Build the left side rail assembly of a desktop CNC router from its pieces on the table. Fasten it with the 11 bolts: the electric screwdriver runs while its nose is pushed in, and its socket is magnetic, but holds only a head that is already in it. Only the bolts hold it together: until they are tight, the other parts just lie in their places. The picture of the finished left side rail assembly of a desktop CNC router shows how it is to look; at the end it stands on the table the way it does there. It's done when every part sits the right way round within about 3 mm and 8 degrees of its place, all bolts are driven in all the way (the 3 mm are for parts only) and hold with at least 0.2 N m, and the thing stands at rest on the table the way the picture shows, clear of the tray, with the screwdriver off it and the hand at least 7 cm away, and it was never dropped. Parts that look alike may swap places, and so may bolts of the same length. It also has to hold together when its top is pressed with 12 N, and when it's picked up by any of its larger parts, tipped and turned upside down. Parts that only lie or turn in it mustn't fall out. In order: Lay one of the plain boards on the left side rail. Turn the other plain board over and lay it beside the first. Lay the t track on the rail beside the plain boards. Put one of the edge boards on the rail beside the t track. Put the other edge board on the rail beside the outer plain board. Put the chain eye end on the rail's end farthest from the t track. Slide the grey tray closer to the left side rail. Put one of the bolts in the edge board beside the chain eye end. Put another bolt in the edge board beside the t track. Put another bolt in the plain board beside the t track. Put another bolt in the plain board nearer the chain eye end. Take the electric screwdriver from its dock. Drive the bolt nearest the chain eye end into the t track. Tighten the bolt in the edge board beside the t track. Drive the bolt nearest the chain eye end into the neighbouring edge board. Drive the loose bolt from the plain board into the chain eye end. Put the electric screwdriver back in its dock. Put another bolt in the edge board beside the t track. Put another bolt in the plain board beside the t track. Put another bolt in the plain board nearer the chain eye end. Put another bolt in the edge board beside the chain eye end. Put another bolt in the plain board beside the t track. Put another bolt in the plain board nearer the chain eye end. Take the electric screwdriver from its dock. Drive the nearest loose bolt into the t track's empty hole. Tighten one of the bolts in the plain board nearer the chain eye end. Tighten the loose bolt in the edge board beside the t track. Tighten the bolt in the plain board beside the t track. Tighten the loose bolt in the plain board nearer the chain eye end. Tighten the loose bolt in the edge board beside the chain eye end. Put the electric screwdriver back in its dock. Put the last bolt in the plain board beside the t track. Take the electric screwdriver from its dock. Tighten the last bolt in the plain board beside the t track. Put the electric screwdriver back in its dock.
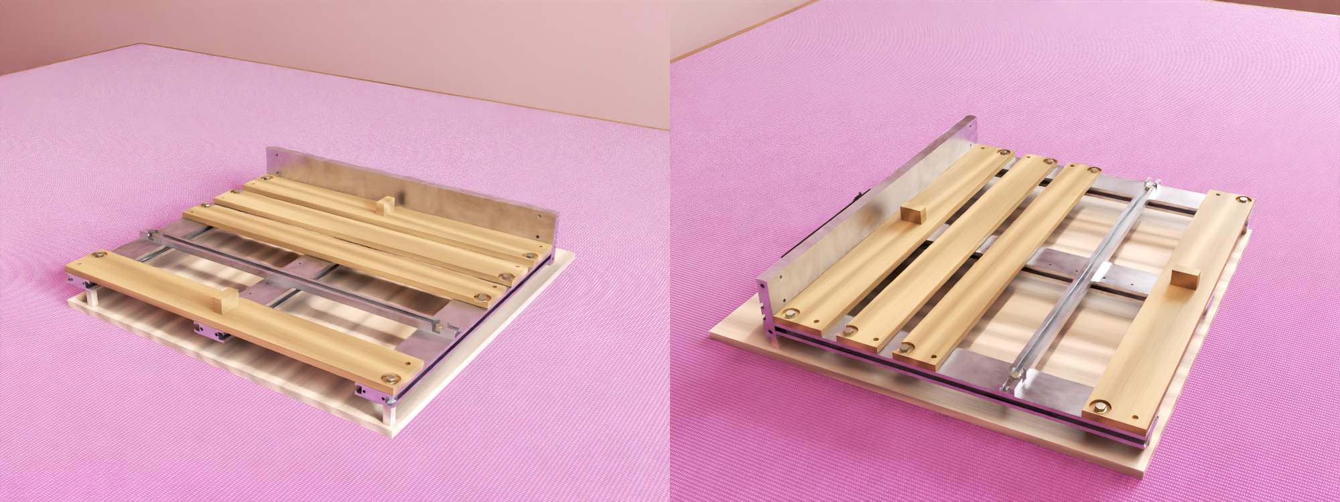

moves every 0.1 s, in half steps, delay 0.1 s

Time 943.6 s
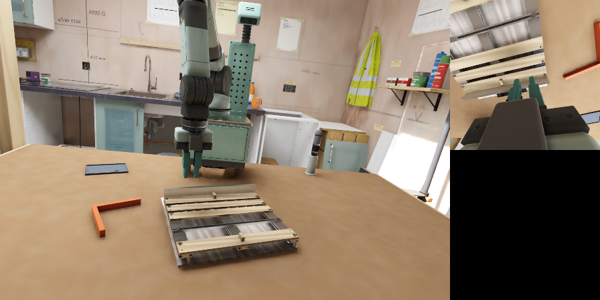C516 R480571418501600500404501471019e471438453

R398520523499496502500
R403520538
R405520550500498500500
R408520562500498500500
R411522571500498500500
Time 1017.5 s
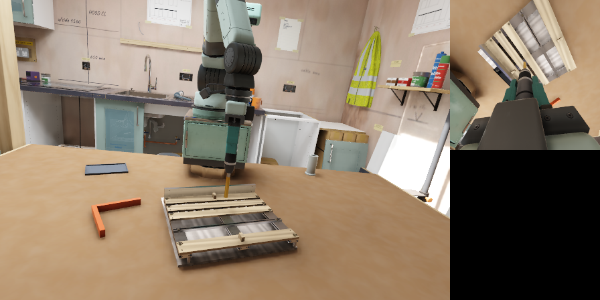C516 R512548418500600499491499400031e488427465

R596486554
R590488556
R589488558
R588488561
R583488565
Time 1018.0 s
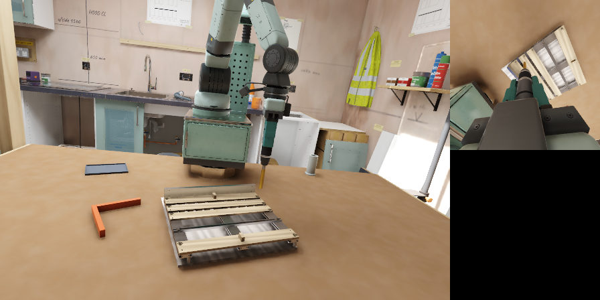C516 R538545433500600499491499400031e501424472

R581488571
R575488575
R575488581
R571488581
R569488581
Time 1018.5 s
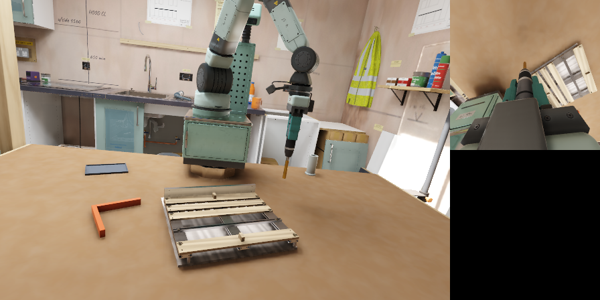C516 R559542453500600499491499400031e511423479

R568488584
R566488586
R565488589502498499500
R562488588
R561490590
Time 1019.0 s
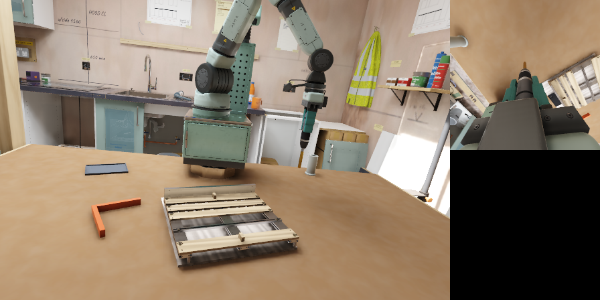C516 R577539476500600499492499400031e520423487

R558490593
R555492592
R554492594
R550492595
R550492595
